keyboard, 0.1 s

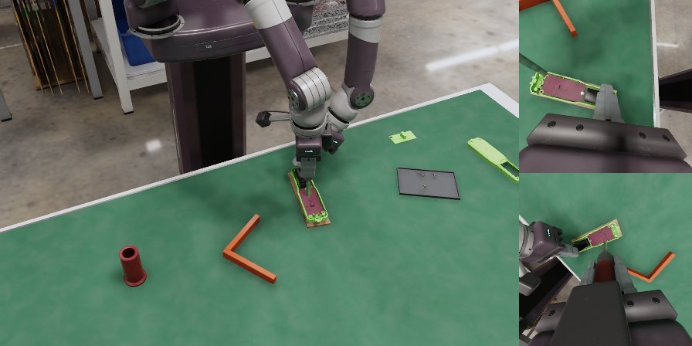R 109 741 795, 8 98 19, -2 19 -98, 32. L 108 853 924, -55 82 -18, -31 0 95, 0. Base. Camera 1682, 1 69 72, 100 -1 0

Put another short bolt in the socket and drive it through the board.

R> d14 w2 k3 q3 j1 x10
